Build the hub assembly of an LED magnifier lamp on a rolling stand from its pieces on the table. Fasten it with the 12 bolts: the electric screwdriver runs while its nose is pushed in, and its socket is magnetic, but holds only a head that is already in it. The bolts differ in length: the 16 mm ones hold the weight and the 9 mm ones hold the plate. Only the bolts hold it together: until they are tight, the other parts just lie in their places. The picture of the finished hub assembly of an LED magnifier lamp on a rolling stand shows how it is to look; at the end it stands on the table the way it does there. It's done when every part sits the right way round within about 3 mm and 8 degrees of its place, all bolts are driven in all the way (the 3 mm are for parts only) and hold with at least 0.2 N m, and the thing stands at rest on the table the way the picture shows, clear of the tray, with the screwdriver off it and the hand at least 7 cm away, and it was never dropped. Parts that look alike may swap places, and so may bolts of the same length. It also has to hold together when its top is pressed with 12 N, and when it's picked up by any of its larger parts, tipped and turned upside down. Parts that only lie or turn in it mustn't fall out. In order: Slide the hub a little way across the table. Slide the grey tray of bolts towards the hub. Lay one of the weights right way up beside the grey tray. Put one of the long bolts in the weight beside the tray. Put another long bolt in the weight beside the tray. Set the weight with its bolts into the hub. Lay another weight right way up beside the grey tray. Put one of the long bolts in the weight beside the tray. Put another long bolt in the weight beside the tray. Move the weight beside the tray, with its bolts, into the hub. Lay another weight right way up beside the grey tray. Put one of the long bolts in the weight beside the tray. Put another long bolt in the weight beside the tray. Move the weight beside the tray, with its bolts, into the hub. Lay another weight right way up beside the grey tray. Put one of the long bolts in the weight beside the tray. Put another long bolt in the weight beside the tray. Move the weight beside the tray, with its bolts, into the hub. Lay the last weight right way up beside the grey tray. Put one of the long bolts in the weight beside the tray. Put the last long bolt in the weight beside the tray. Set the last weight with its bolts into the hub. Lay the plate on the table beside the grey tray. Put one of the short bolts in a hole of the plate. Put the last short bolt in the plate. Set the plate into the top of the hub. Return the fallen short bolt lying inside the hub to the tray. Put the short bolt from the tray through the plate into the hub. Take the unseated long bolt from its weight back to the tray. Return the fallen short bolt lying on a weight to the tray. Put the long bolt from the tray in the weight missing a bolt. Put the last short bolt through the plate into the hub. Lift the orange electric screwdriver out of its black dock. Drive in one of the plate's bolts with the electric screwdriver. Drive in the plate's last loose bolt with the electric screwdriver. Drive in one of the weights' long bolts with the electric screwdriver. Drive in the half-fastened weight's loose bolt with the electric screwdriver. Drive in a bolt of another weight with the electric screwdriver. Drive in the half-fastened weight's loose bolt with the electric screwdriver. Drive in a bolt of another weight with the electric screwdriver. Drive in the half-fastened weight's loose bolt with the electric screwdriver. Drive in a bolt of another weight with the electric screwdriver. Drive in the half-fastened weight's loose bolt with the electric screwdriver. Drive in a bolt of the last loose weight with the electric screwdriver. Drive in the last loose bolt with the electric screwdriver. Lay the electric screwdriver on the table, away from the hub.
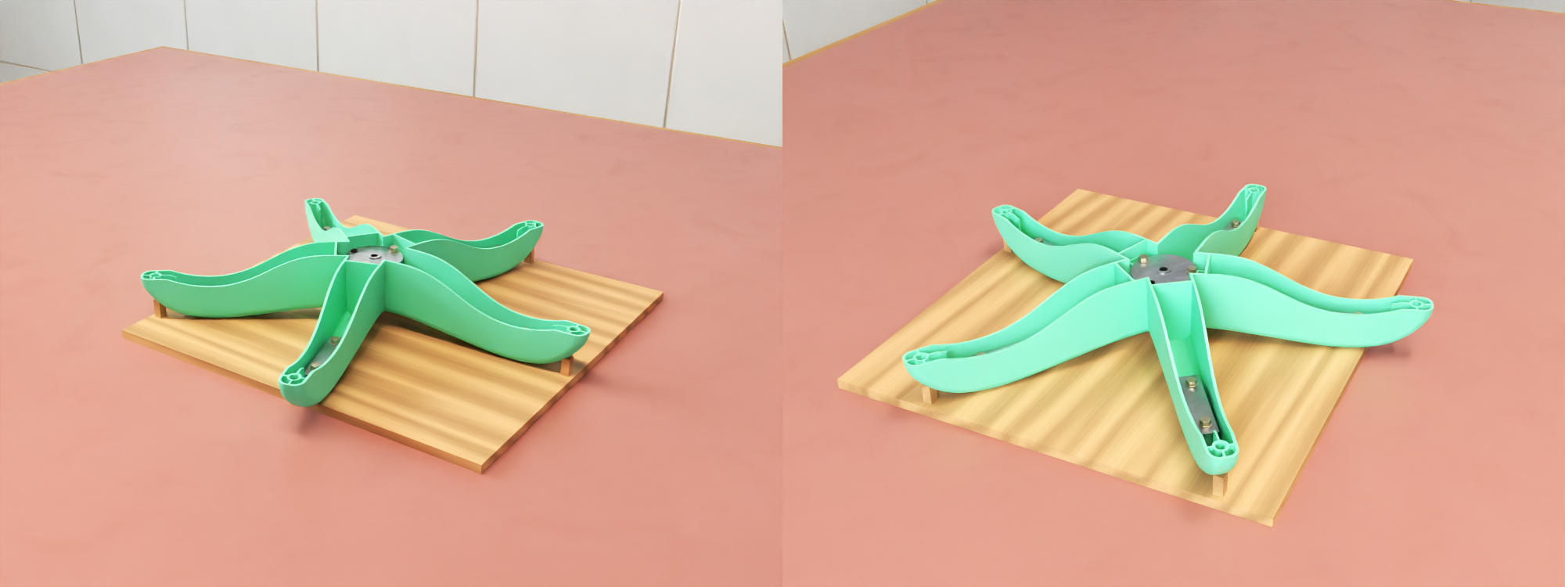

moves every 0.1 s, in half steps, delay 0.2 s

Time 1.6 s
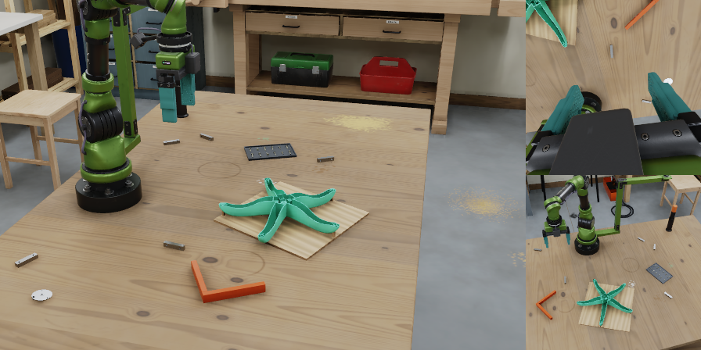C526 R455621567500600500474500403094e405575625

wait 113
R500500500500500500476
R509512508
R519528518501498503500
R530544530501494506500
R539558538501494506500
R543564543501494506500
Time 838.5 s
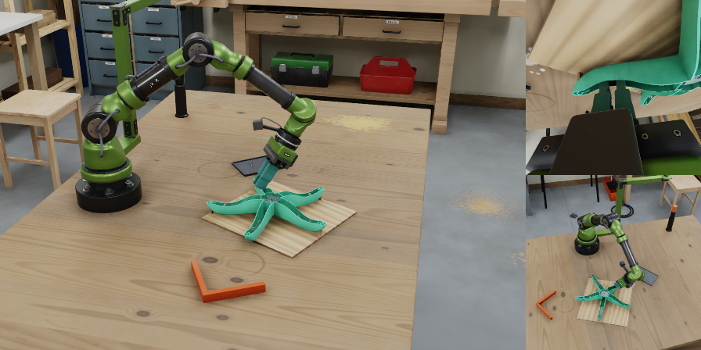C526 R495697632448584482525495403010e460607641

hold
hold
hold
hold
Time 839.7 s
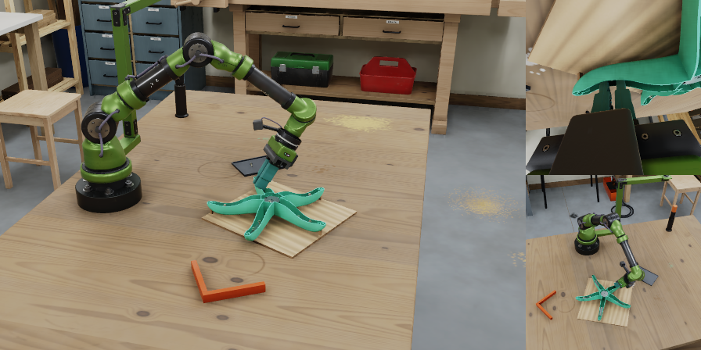C526 R495697632448583482525495403010e460607641

R499502502
hold
R500502500502500501500
R500500500500500500500
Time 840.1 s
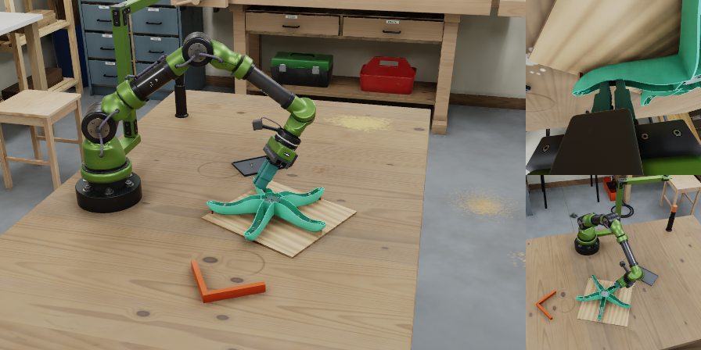C526 R495697632448584482525495403009e459607641

hold
hold
R502502501500500500497
hold
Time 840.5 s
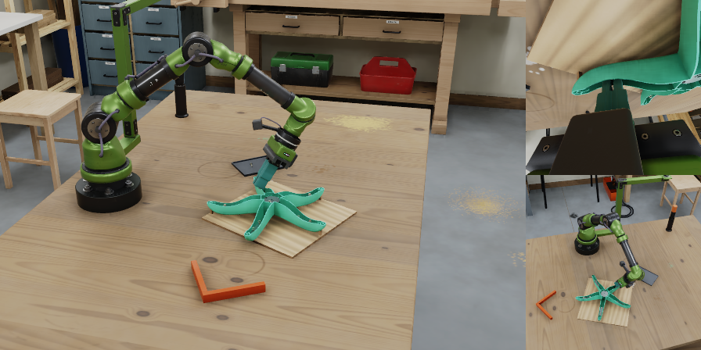C526 R495697632448584482525494403002e459607641

R500502500
hold
hold
hold
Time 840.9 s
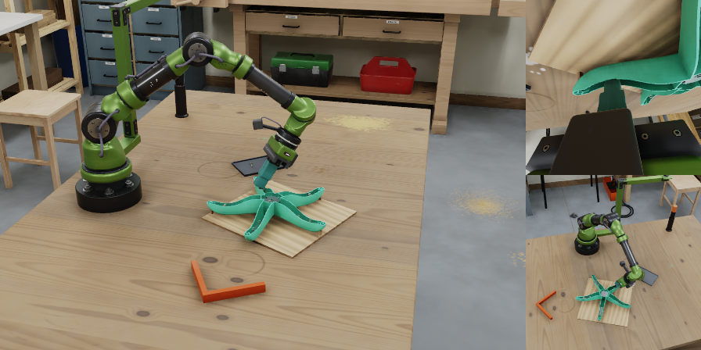C526 R495697632448584482525494403000e459607641

hold
hold
hold
hold
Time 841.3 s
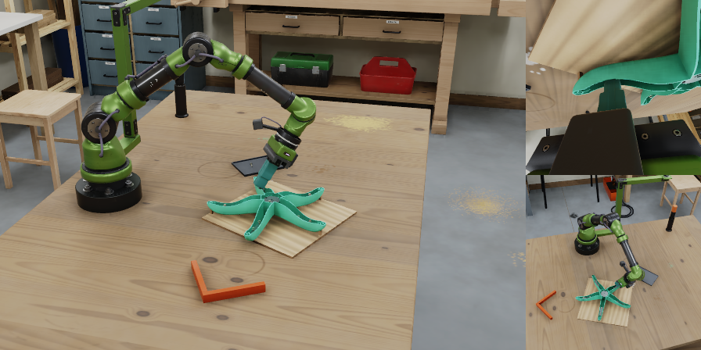C526 R495697632448584482525494403000e459607641

hold
hold
hold
hold
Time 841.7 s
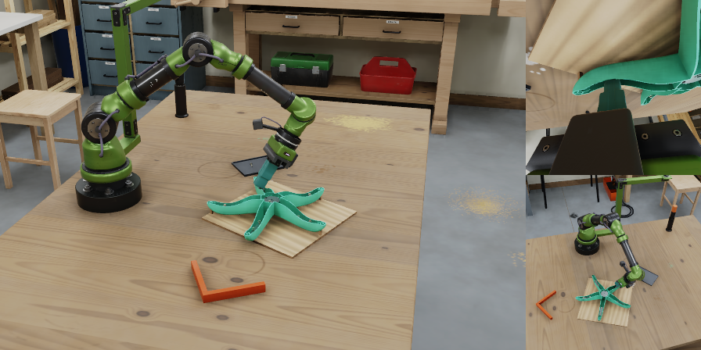C526 R495697632448584482525494403000e459607641

hold
hold
hold
hold
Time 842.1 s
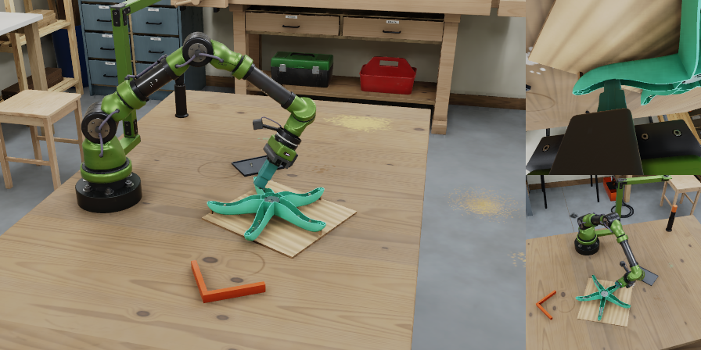C526 R495697632448584482525494403000e459607641

hold
hold
hold
hold
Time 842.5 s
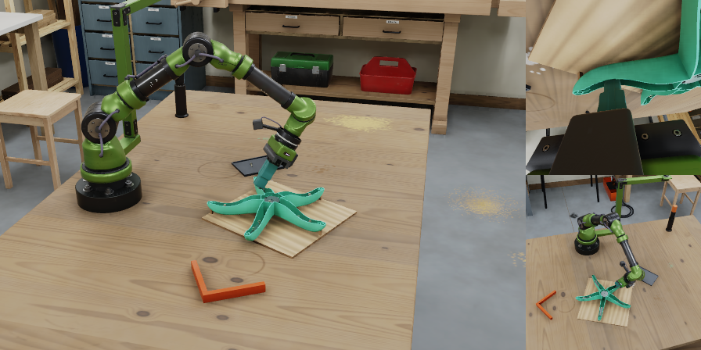C526 R495697632448584482525494403000e459607641

hold
hold
hold
hold
hold
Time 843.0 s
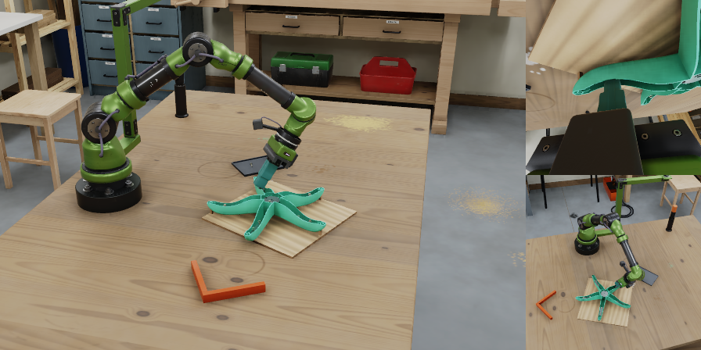C526 R495697632448584482525494403000e459607641

hold
hold
hold
hold
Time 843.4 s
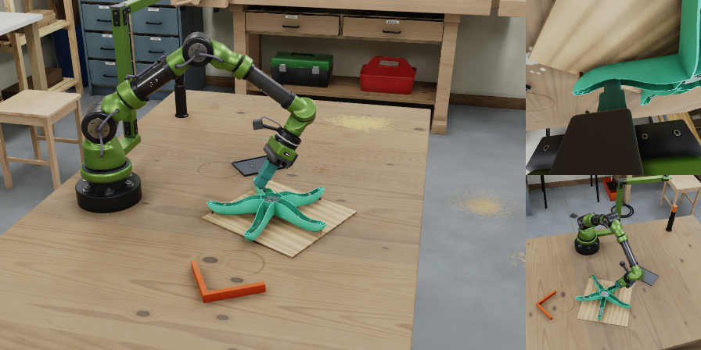C526 R495697632448584482525494403000e459607641

hold
hold
hold
hold
hold
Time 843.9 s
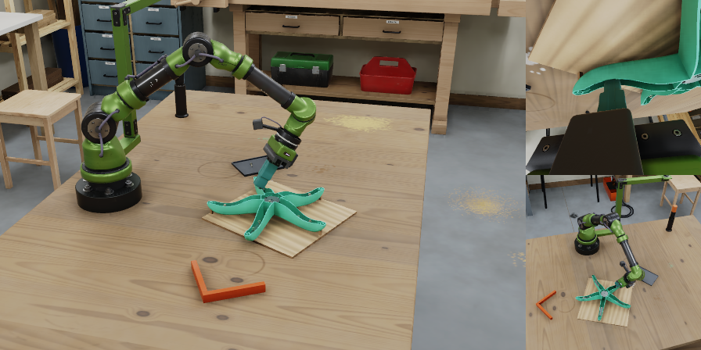C526 R495697632448584482525494403000e459607641

hold
hold
hold
hold
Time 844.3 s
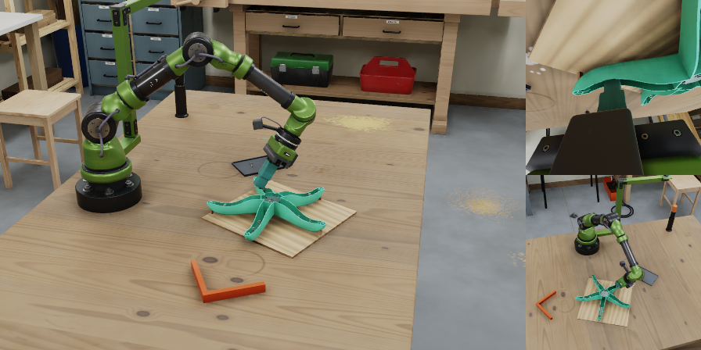C526 R495697632448584482525494403000e459607641

hold
hold
hold
R500502500501500498514
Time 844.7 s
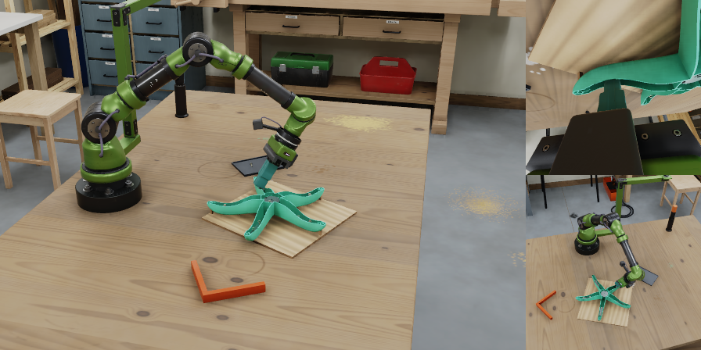C526 R495697632448584482525494403000e459607641

R500502500501500498510
R500502500500500500500
hold
hold
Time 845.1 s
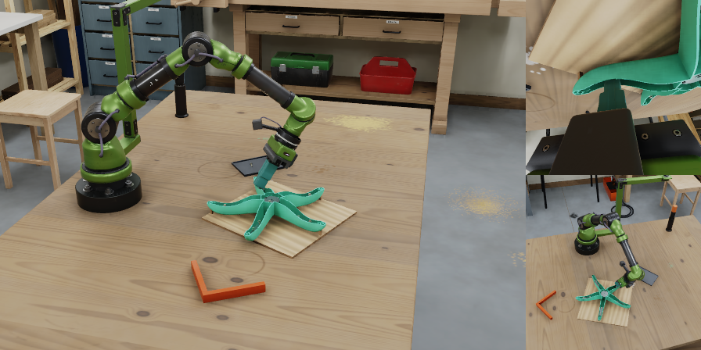C526 R495697632449584482525495403000e459606641

hold
hold
hold
hold
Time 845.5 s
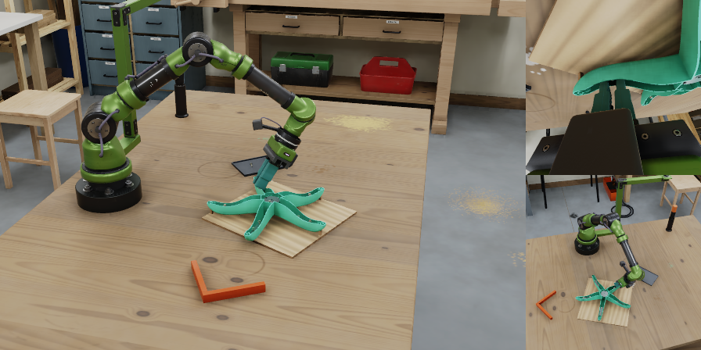C526 R495697633448584482525495403010e459607641

hold
hold
hold
hold
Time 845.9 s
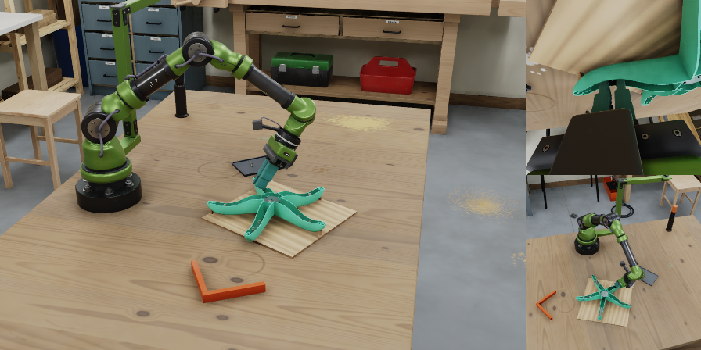C526 R495697633448584482525495403010e459607641

hold
hold
hold
R500498500
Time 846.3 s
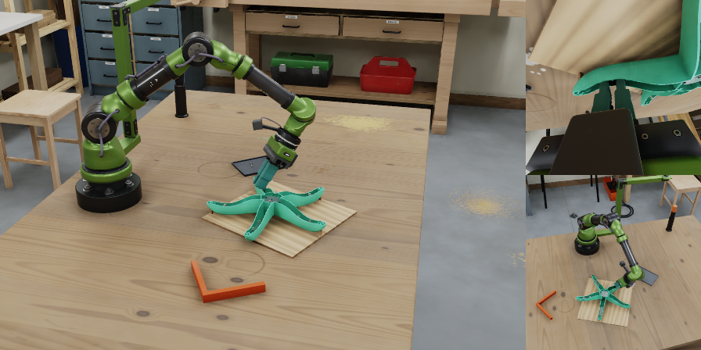C526 R495697632448584482525495403010e459607641

R500496500
R500494500
R500490500501500503500
R500488500500500507526
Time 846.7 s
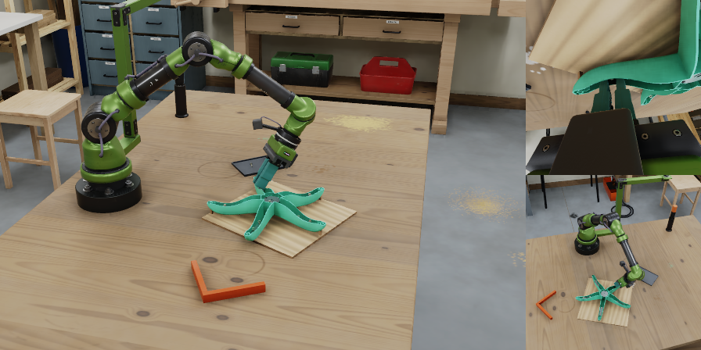C526 R495697632448584482525495403010e459607641

R500486500499502509500
R499482502498502511500
R499482502497500512500
R499484502498500511500
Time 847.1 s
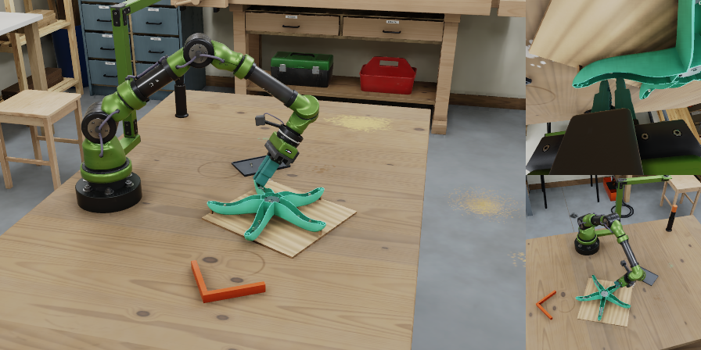C526 R495693632443580482524495403013e460608641

R499488502498500506500
hold
R500498500499500502500
hold
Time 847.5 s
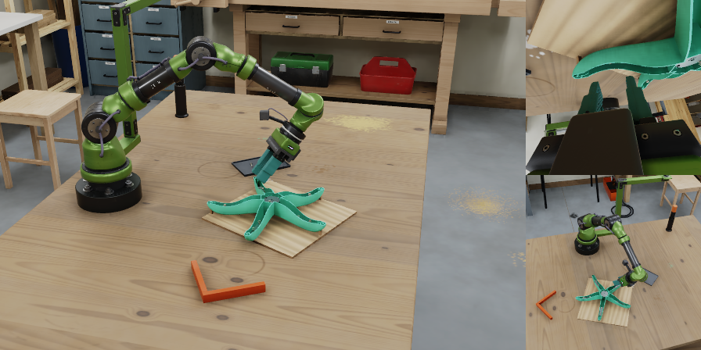C526 R495691633439577481524495403036e461610642

hold
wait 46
R500502500501500498474
R500508500501500496500
R500512500503500492500
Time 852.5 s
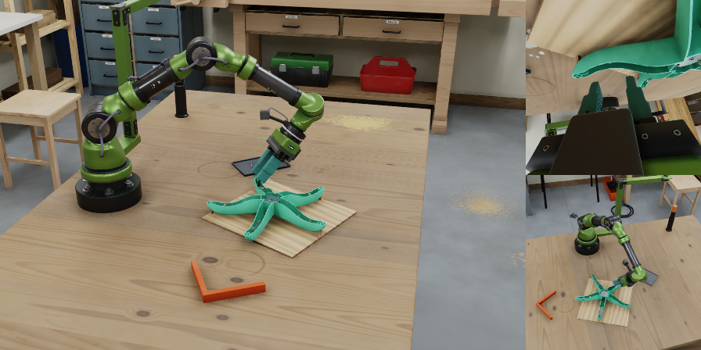C526 R495690633439577481524495403036e461610642

R500514500503500492500
R501514498501500491500
R501514498502500489500
R501512498503498492500
